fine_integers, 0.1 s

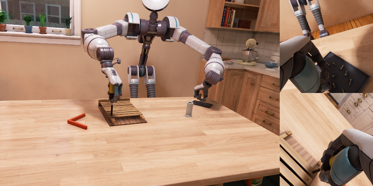R 883 -484 144, -7 -10 -99, 94 33 -10, 20, tips 22 38 153, 34 78 155, 9 80 154. L 672 235 33, -5 17 -98, 96 29 0, 0, tips 24 -50 133, 28 -65 135, 9 -55 88. Base. Camera 2050 -702 539, -91 30 -29, 29 96 8
88315,-48368,14416,-18126,-25550,1896,2046,2226,3846,15270,3369,7820,15456,924,8044,15371,67183,23504,3330,-17869,-24075,-1589,0,2374,-5000,13296,2774,-6521,13534,879,-5467,8777,0,0,0

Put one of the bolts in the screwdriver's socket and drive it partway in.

88380,-48314,14317,-18070,-25486,1960,543,2334,6202,14475,3200,6890,15171,821,6551,14693,67165,23482,3380,-17875,-24082,-1594,0,2398,-5121,13256,2778,-6312,13397,874,-5480,8717,-1,3,-1
